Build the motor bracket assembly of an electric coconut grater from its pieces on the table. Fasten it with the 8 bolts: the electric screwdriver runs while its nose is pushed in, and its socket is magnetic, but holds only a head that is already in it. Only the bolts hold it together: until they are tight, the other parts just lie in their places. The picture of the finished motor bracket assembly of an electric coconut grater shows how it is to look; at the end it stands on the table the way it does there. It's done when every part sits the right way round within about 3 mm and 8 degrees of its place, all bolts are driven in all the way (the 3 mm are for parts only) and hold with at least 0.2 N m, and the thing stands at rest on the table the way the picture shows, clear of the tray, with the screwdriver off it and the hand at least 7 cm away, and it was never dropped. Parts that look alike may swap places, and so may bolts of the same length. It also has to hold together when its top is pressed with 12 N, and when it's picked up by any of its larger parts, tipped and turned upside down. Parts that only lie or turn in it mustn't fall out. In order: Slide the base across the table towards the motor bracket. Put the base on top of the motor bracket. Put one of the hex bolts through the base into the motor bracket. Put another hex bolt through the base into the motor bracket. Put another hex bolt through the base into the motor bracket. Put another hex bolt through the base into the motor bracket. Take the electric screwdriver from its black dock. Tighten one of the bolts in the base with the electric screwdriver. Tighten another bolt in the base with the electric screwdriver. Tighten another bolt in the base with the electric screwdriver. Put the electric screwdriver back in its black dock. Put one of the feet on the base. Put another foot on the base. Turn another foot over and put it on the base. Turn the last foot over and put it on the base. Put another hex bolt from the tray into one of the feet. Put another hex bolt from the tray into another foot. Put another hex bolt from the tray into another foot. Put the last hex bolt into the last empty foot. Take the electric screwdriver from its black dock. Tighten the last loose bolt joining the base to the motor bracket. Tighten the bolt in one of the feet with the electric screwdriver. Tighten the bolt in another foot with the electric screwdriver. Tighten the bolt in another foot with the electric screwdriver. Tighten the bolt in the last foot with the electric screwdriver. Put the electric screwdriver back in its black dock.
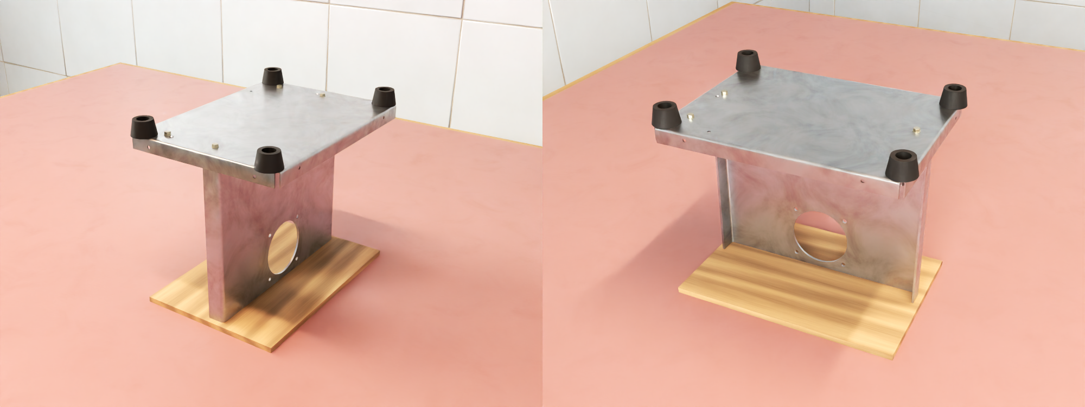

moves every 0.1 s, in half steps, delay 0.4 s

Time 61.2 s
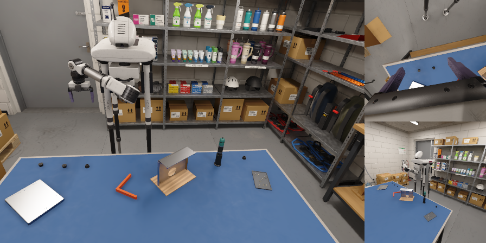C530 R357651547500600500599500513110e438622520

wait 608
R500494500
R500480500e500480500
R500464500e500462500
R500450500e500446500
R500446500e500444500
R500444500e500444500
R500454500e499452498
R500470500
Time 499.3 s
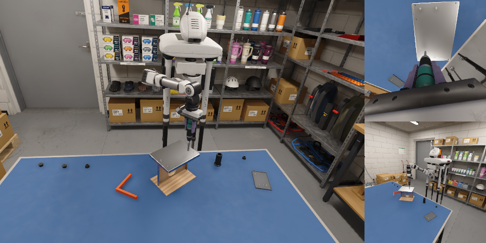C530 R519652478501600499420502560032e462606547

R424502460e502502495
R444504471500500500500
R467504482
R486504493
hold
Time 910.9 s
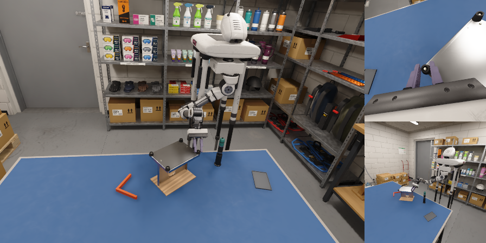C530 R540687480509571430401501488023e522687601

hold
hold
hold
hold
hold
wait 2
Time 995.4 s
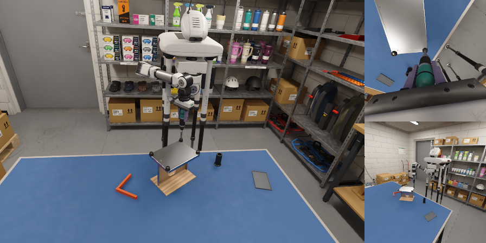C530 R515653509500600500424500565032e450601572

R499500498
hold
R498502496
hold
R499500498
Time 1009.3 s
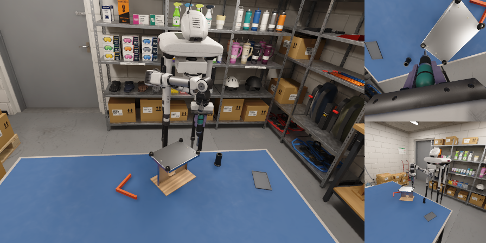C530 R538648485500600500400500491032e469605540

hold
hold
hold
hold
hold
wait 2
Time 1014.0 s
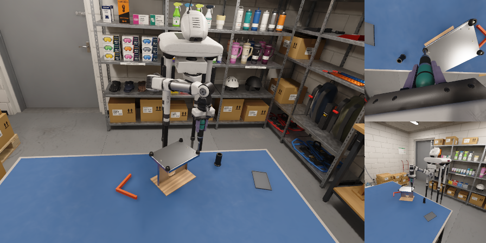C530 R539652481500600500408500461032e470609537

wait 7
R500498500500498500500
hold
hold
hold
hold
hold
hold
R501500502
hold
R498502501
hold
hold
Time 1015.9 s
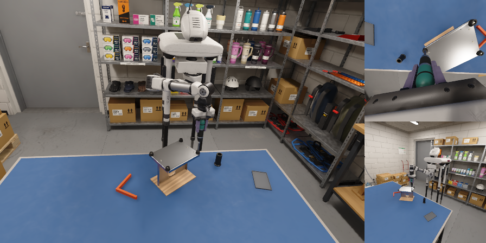C530 R539652481500600500408500460032e470609537

hold
hold
hold
hold
hold
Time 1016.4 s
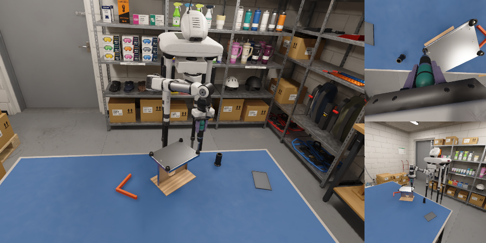C530 R539653481500600500408500460032e470610537

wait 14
R502498499
hold
R500500500
hold
R501502502
hold
R502502504
R501502502
hold
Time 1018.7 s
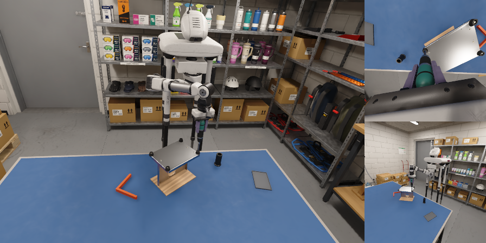C530 R539653481500600500408500460032e470610537

hold
hold
hold
R499500498
hold
hold
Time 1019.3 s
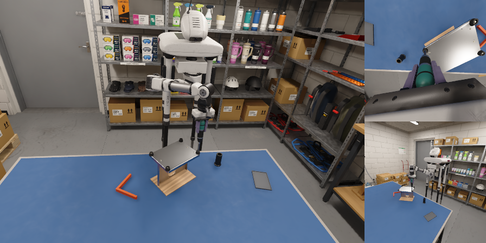C530 R539653482500600499408500460032e470610537

hold
hold
R500500500
Re500478509
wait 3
R500502500
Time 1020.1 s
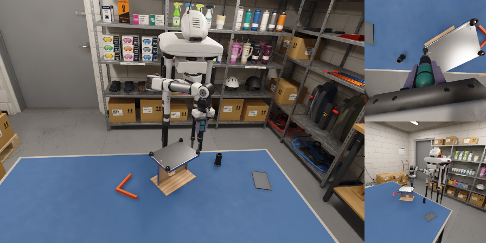C530 R539653482500600500408500460032e470609538

R500506500
R500508500
R500508500
R500508500
R500510500
hold
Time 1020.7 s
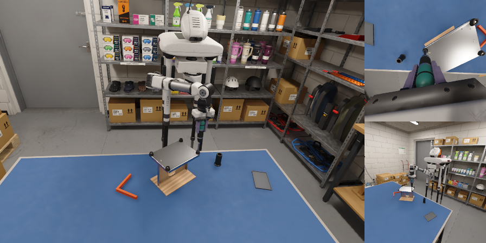C530 R539654482500600500408500460032e470607538

hold
R499510498
hold
hold
R500510500
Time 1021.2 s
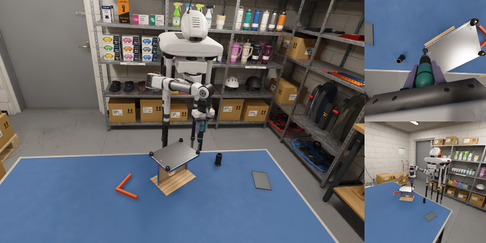C530 R539654482500600499408500460032e470608538

hold
hold
hold
hold
hold
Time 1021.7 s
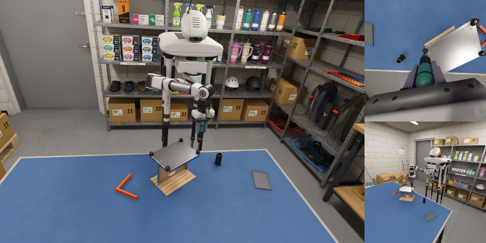C530 R539654482500600499408500460032e470608538

hold
hold
Re501484506
hold
hold
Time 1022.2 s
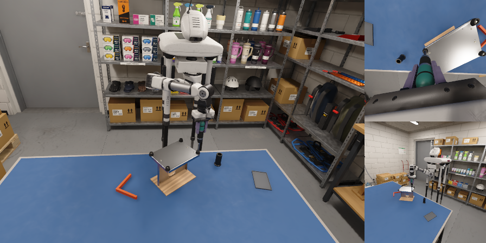C530 R539655482500600499408500460032e470608538

hold
R499510498
hold
R500510500
R500510500
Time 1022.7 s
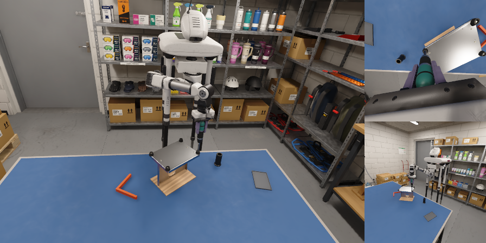C530 R539655482500600499408500460032e470606539

hold
R499510498
hold
R500512500
hold
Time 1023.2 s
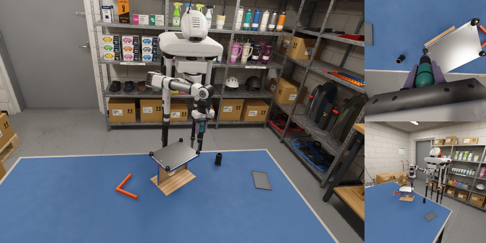C530 R539655482500600499408500460032e470606539

hold
hold
hold
hold
R499512498
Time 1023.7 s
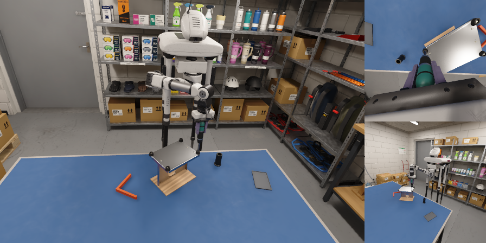C530 R539655482500600499408500460032e470606539

hold
hold
hold
hold
hold
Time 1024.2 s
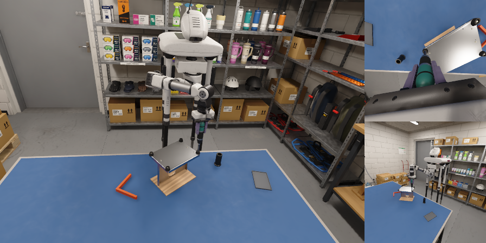C530 R539655482500600499409500459032e470606539

hold
Re503486505
hold
hold
hold
hold
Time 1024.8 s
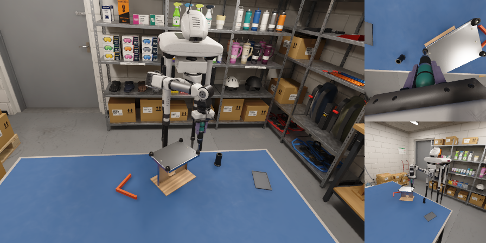C530 R539655482500600500408500460032e470605539

hold
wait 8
R500506500
R499492498
R499474498
R500460500
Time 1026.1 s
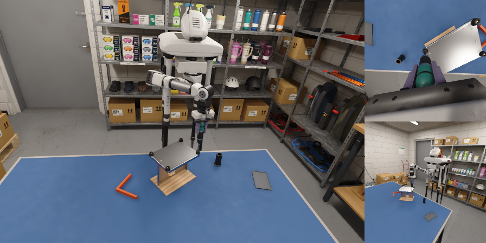C530 R539655482500600500408500460032e470604540

R501454506
R496470515
R493488519
hold
hold
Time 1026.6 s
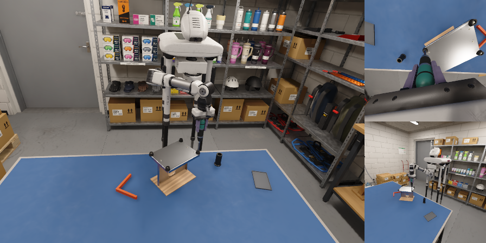C530 R539649482500600500408500460032e471601541

hold
hold
hold
hold
hold
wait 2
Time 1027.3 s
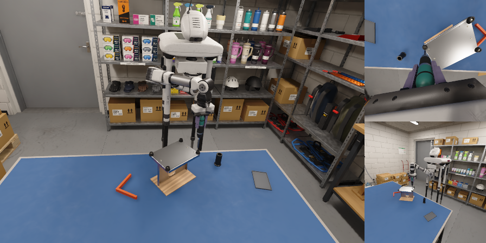C530 R538648484500600500408500460032e470600542

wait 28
R497496499500504500500
R496496497500508500500
R488494488500518500500
R476492478500526500500
R457490460500538500500
R441488444500546500500
R428492430500552500500
R423498424498554501500
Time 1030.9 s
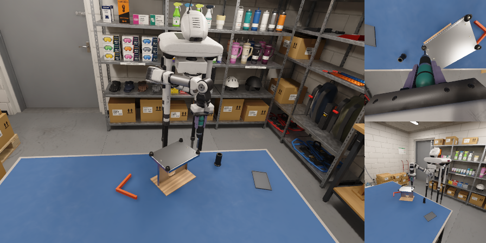C530 R536647482500600500404500471032e470599543

R419500421498554501500
R417498422498554501500
R416500424500554500500
R418506428500554500500
R433508441498548501500
